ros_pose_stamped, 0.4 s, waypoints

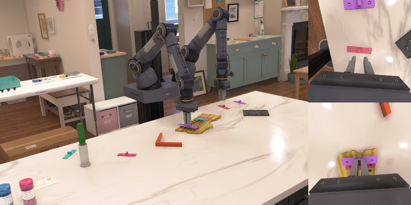R 511 -198 809, -1 0 -100, -94 -35 1, 7. L 348 229 826, 0 0 -100, 99 -11 0, 24. Base. Camera 1846 -1270 1434, -80 52 -28, 56 83 -7
right_pose: {position: {x: 0.5110, y: -0.1978, z: 0.8089}, orientation: {x: 0.822, y: -0.569, z: -0.003, w: 0.003}}
right_gripper: {position: 0.0068}
left_pose: {position: {x: 0.3480, y: 0.2289, z: 0.8259}, orientation: {x: 0.744, y: 0.668, z: -0.001, w: 0.002}}
left_gripper: {position: 0.0236}
base: {forward: 0.0000, left: 0.0000, turn_left: 0.000}

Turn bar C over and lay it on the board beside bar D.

right_pose: {position: {x: 0.5109, y: -0.1971, z: 0.8022}, orientation: {x: 0.822, y: -0.569, z: -0.003, w: 0.003}}
right_gripper: {position: 0.0000}
left_pose: {position: {x: 0.3483, y: 0.2280, z: 0.8264}, orientation: {x: 0.744, y: 0.668, z: -0.002, w: 0.002}}
